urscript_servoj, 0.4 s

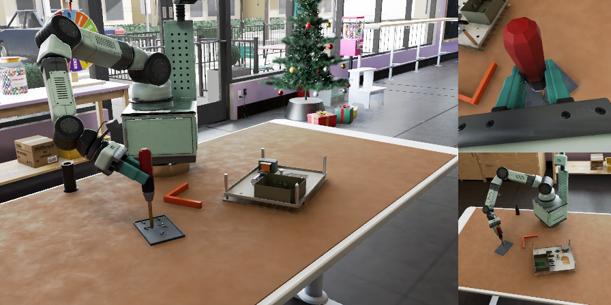R joints 43 65 38 94 29 49 52, 505 -1 159, 7 84 -54, 100 -8 0, 31. Camera 1654 178 572, -95 4 -30, 5 100 -2
servoj([0.7586, 1.1393, 0.6584, 1.6410, 0.4993, 0.8553, 0.9025])
rq_move(171)

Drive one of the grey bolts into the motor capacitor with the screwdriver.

servoj([0.6500, 1.1917, 0.6041, 1.4195, 0.3446, 1.1528, 0.8939])
rq_move(255)
